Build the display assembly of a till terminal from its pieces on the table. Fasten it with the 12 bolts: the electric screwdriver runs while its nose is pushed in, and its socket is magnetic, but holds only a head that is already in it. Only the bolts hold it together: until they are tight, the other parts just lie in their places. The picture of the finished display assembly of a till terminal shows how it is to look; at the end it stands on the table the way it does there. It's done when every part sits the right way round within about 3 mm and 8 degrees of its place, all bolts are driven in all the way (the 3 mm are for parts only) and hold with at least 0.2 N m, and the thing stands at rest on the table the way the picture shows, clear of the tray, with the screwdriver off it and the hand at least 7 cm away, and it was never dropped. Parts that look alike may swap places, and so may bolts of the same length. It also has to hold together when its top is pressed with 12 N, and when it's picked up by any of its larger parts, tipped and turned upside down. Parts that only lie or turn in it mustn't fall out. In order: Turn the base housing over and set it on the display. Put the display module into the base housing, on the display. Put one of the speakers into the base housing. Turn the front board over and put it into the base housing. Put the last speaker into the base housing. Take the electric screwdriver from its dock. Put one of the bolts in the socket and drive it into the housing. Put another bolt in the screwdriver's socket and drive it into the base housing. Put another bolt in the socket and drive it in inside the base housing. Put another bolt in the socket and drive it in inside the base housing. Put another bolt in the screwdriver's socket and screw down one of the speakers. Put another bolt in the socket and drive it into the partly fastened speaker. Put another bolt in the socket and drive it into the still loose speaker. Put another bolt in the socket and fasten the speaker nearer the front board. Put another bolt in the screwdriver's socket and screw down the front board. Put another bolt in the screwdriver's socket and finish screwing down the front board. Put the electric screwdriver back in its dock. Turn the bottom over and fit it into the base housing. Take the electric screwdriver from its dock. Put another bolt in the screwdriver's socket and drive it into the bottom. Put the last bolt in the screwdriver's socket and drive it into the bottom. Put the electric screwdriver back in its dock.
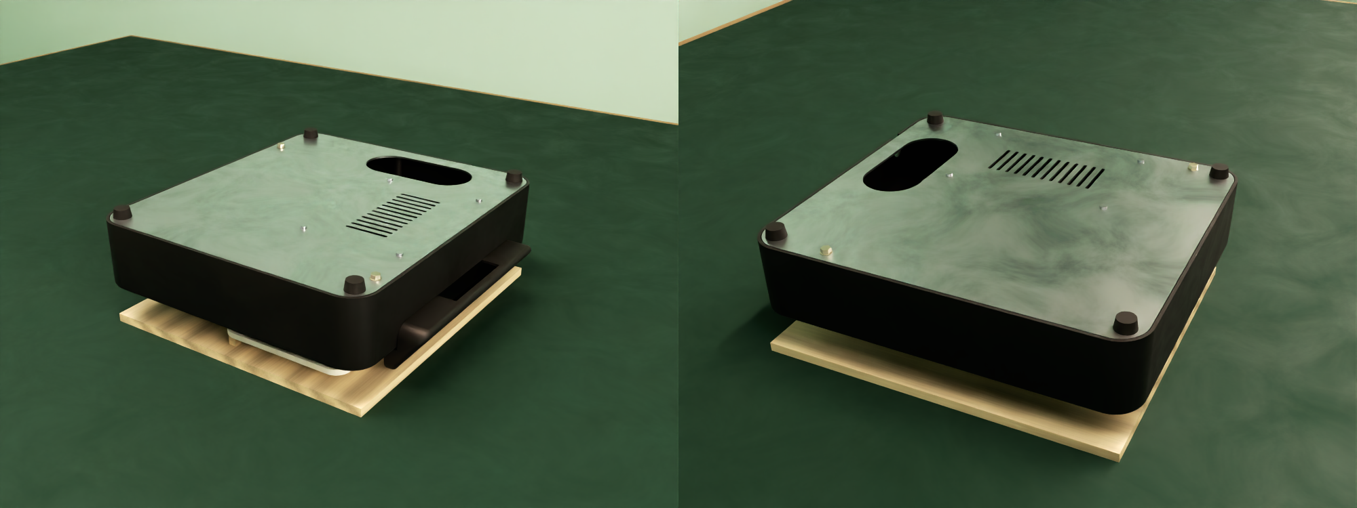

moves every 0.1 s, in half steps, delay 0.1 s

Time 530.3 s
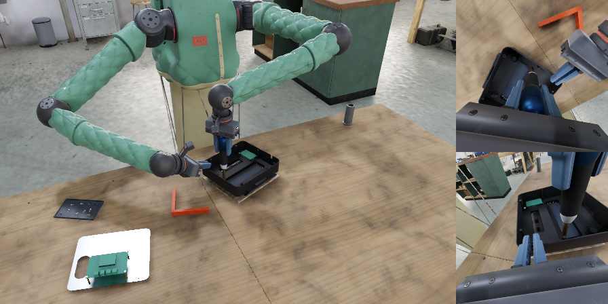C535 R478706532566544561569497427007e334657557 L494685520499600502410498544034e598604589

L501488503
L501486503
L501484503
L501486503
hold
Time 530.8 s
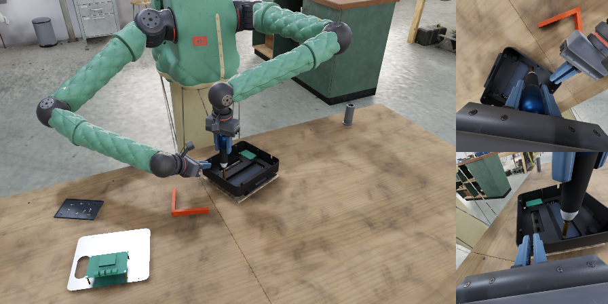C535 R478706532566544561569497427007e334657557 L494683520499600502410499544034e598603589

hold
hold
hold
hold
hold
hold
L501494503
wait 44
R496496498 L501488503
R486480491 L500468504e493486497
R468464479499502506500 L500446504
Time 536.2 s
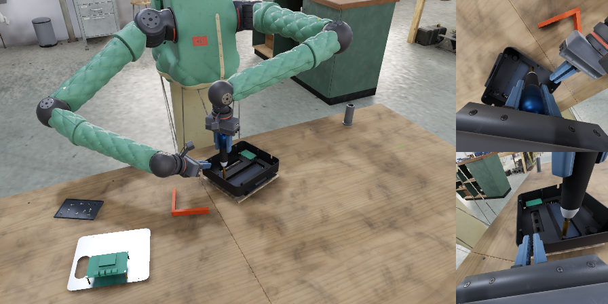C535 R478705532566544560569497427007e333656557 L494681520499600502410498544034e598600590

R444460470498504514500 L501426503
R426470466496508522500 L498414504499496502500
R413490464493512530500 L492408507497488505500
R405506463493514534500 L484416510498476510500
R402512464492514536500e469456514 L474436512494462517500
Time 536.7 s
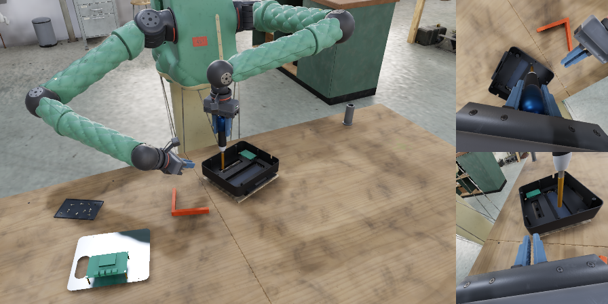C535 R461699523562556555564505423007e324646560 L493663520497600501409497541034e599592591

R402512464492516536500 L465454513494450523500
R399510460491518533500 L465464514497446525500
R399510462489518533500 L463470514501446527500e509512504
R400510463489518533500 L462472515502446529500
R399510462489520534500 L462468515504446530500
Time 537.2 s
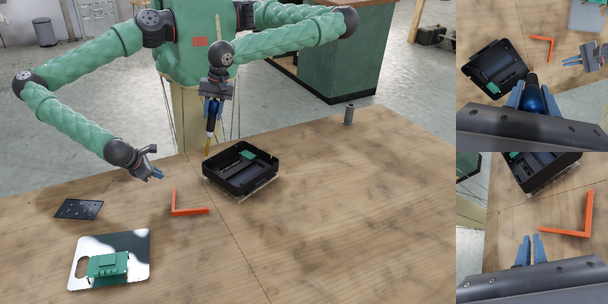C535 R434703512548578541547517413007e313634568 L484651523478597493402478497034e603590595

R399510462488522532500 L464468516505448531500
R400510463487522529500 L465470515508450530500
R399510460486522531500 L466470515511454529500
R398510459484522530500 L469474514512460527500
R398508459483522527500 L478480510508470521500
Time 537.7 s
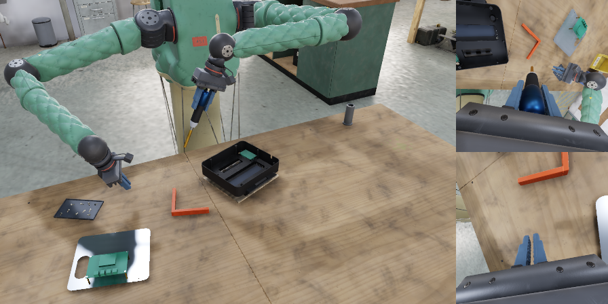C535 R405707501529593523522517404007e305626576 L474644527458589483425455451034e607593597

R401508461484524526500 L486486507505482513500
R401510461482524525500 L492488507503490508500
R405518463482522525500 L497492505502494505500
R427536473484516519500e501500498
R449548481488512512500 L501496503499500502500
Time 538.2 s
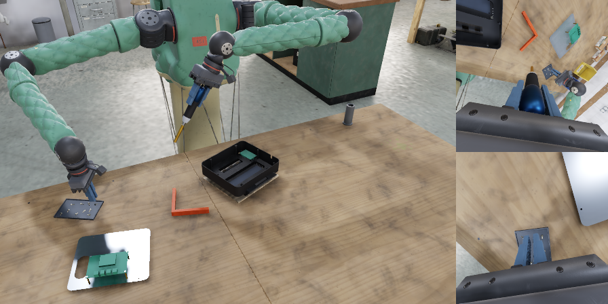C535 R376712488507600502496502400007e299621583 L470641529450584479441450437034e609595598

R477542492493506506500
R493536501498502504500
R499520502
R501508503
hold
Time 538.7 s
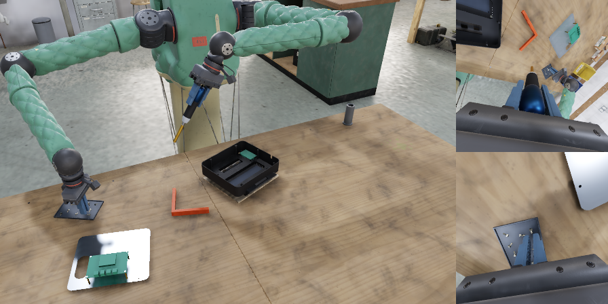C535 R370722486503600498492499400007e300622582 L470641528450584479441449437034e609595598

hold
hold
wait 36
R502502501
R502508501
R499510502
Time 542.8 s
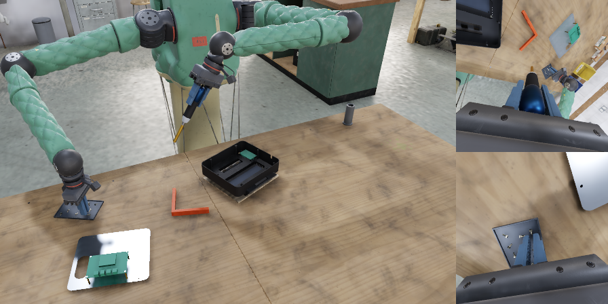C535 R371724486503600498492498400007e301623582 L470641529450584479441449437034e609595598

R499508502
R502504501
hold
R501496503 L503494503
hold
